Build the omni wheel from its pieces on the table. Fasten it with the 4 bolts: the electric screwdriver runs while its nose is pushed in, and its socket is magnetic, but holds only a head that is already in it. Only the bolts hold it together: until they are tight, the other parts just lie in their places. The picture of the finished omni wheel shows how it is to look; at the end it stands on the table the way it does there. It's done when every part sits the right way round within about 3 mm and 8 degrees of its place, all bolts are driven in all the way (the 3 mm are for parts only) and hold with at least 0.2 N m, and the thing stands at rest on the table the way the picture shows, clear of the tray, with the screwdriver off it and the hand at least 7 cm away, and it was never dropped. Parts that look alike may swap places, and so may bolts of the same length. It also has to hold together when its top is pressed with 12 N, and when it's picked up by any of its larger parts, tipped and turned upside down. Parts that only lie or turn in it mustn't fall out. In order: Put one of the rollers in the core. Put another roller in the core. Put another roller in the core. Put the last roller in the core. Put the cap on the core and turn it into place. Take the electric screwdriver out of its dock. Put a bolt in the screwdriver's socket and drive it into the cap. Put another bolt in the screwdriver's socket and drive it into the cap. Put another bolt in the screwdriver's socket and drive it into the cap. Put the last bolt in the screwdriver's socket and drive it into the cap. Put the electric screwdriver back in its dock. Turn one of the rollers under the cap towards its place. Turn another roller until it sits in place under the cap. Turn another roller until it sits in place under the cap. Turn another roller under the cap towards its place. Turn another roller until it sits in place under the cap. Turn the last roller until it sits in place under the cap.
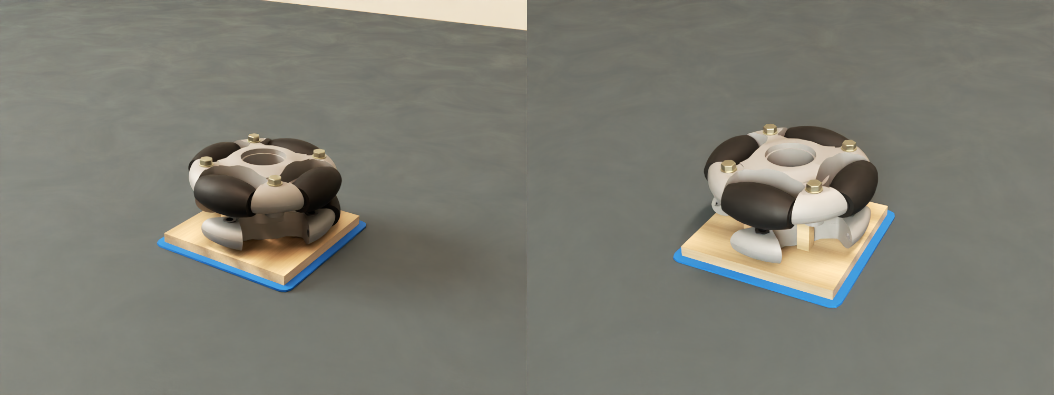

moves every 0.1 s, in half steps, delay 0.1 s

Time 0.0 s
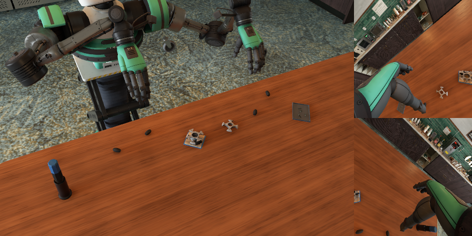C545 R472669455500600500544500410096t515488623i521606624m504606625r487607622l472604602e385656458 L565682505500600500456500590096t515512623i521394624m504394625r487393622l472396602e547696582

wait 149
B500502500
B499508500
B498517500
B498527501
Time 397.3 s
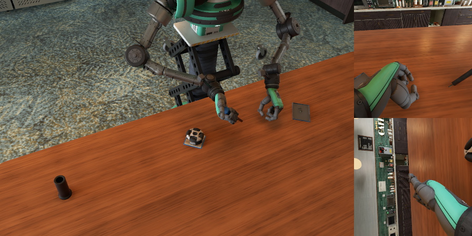C545 R561715476580471448464547419000t565595580i522546578m505544576r489541574l471552577e455703548 L596757506454582468441499581004t518466606i518439608m506456574r490460566l479461560e639712619

R445444513467500541500 L412482473495512507500t500502500
R445446511467500541500 L410480473495512509500t500503500i500498500
R449452509467498541500 L410482473495512509500
R454462506469498538500 L410484473495512509500t500503500i499498500
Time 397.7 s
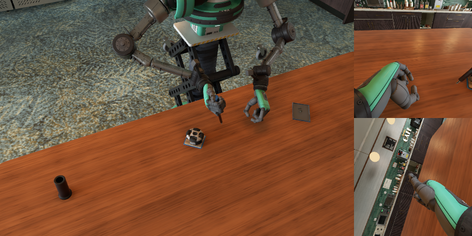C545 R548703479588486454455509411000t565595580i522546578m505544576r489541574l471552577e443687548 L574753500445578469449498586008t518469606i518437608m506456574r490460566l479461560e631714610

R462488505476500529500 L408484472495512507500e456506457
R474514503484500518500 L406484472495510507500t500502500i500498500
R486528502493500509500 L408484472495510509500i500498500
R494528501 L412488473495512509500t500502500i500498500e450496458
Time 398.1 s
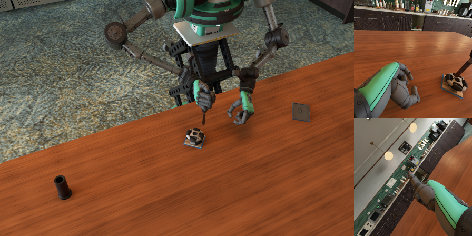C545 R543704479589494456455491411000t565595580i522546578m505544576r489541574l471552577e439681548 L557750494440574471456499590011t518471606i518435608m506456574r490460566l479461560e621716601

R498518500 L420498474495510507500
L432508477497506504500
R500498502 L449520482
L468522490
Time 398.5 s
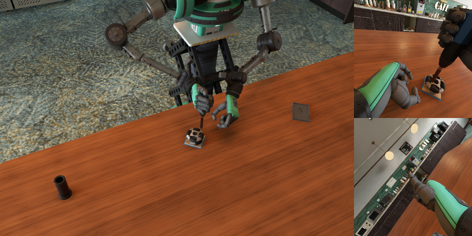C545 R542707479589494456455491411000t565595580i522546578m505544576r489541574l471552577e440683549 L540750489435571474462499592013t518473606i518434608m506456574r490460566l479461560e610715595

R500498500498500502500 L486514498
hold
L500498500
R500498502
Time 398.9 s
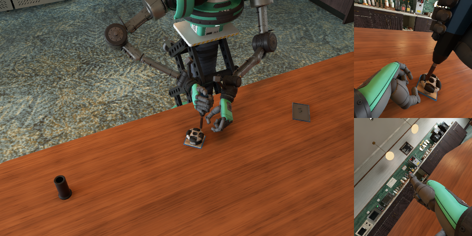C545 R542707479589494456455490411000t565595580i522546578m505544576r489541574l471552577e440683549 L537753488435571473462499592013t518473606i518433608m506456574r490460566l479461560e608715594

hold
hold
hold
hold
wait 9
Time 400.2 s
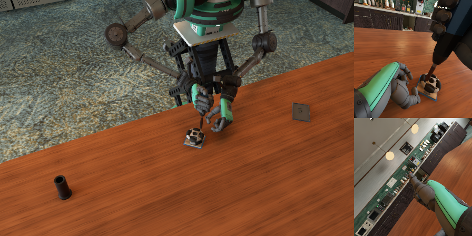C545 R542707480589494456455490411000t565595580i522546578m505544576r489541574l471552577e440683549 L537753488435571473462499592013t518473606i518433608m506456574r490460566l479461560e608715594

hold
hold
hold
hold
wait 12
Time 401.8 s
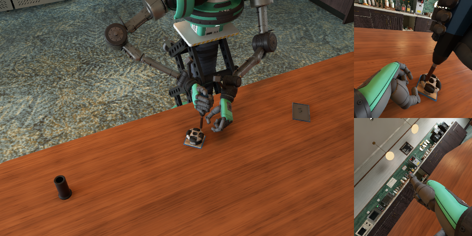C545 R542707480589494456455490411000t565595580i522546578m505544576r489541574l471552577e440683549 L537753488435571473462499592013t518473606i518433608m506456574r490460566l479461560e608715594

hold
hold
hold
hold
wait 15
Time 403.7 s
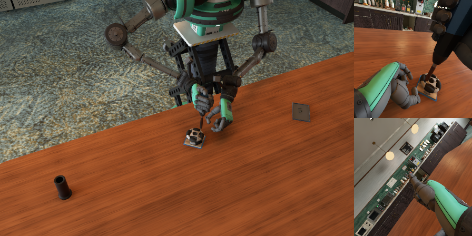C545 R542707480589494456455490411000t565595580i522546578m505544576r489541574l471552577e440683549 L537753488435571473462499592013t518473606i518433608m506456574r490460566l479461560e608715594

hold
hold
hold
hold
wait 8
